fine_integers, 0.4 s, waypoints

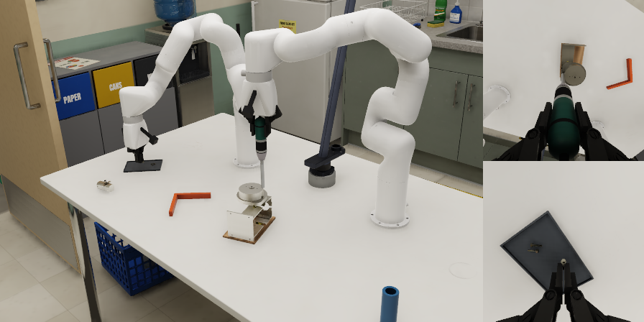R 389 -619 54, 1 6 -100, 97 25 3, 2. L 367 59 345, 0 0 -100, 41 -91 0, 33. Camera 1446 1161 953, -61 -67 -42, -73 69 -5
38855,-61901,5391,-19059,-24656,-809,196,36676,5909,34470,30667,6655,17,3303

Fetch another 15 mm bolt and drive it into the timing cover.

39313,-45500,7776,-17812,-21015,-5634,153,36672,5902,34684,30672,6652,7,0
